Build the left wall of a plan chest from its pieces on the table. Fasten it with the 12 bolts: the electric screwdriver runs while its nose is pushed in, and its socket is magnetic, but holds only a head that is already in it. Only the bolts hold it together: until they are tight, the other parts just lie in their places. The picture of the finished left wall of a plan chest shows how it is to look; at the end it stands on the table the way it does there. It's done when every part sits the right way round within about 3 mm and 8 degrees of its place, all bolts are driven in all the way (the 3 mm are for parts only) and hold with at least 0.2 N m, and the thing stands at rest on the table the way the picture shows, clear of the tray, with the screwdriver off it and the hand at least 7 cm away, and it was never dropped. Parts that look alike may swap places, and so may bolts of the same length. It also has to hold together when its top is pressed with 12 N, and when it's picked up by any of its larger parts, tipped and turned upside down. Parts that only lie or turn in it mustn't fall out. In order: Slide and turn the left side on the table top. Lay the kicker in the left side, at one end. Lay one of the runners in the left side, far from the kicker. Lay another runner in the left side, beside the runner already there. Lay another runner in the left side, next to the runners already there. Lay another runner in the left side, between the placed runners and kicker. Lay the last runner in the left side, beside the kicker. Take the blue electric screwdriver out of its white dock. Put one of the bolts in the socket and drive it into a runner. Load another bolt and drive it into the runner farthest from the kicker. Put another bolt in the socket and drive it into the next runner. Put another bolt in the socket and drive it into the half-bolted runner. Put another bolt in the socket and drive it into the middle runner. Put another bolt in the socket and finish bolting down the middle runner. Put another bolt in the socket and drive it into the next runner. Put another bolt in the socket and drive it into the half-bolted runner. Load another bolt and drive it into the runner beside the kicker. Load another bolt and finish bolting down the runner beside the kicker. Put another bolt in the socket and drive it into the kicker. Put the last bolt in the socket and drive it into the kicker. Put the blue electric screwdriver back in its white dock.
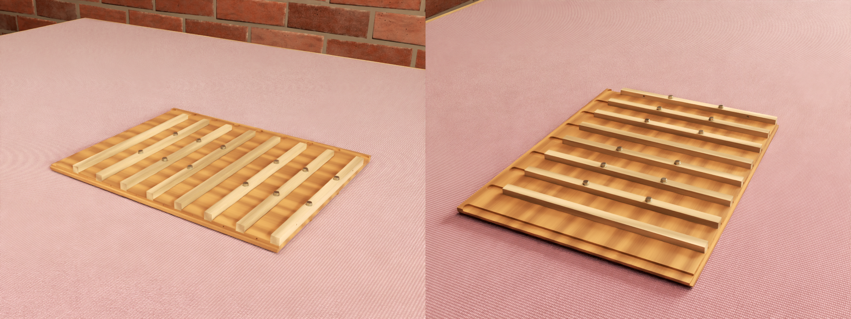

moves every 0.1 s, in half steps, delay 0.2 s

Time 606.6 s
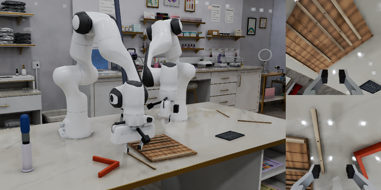C510 R491615547499600500417499444052e442480608 L532600605500600500529500596022e531481702

R535532525
R526536520
R516532512
R508528506e508516482
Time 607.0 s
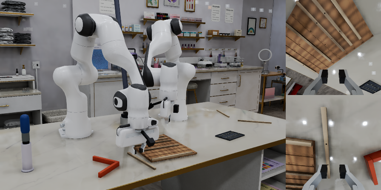C510 R496620551499600501417500444024e446483606 L532600605500600500529500596022e531481702

R504520502500498500500
R499516499e498510483
R500512500
R500508500
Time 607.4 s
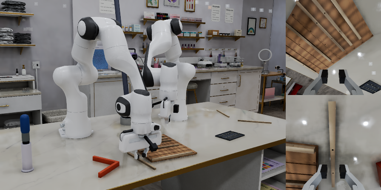C510 R499626552499600501417500444024e449486603 L532600605500600500529500596022e531481702

R500506500
hold
hold
R500500500500500500476
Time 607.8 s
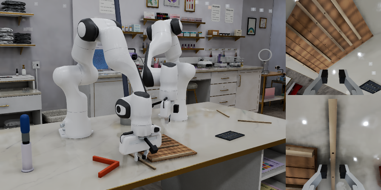C510 R499628552499600501418500443024e449488602 L532600605500600500529500596022e531481702

hold
hold
hold
hold
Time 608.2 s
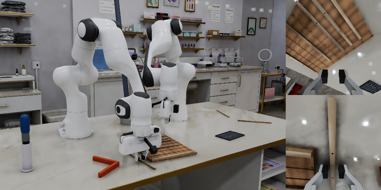C510 R499628552499600501418500443013e449488601 L532600605500600500529500596022e531481702

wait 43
R503496500
R503490500
R503472500501498499500 L500500497500502500500
R503452500504496499500 L500498497
R507432496513490494500 L497494494499508501500
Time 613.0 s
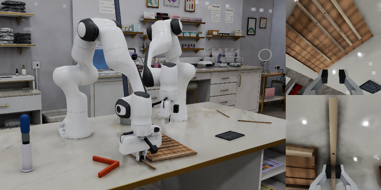C510 R499627552499600501418500443008e449487602 L532600605500600500529500596022e531481702

R511422498525482486500 L495488488497516503500
R513416496538476477500 L490474477493532501500
R518416500548474470500 L486458464487550504500
R520416501556474463500 L483448454481564503500
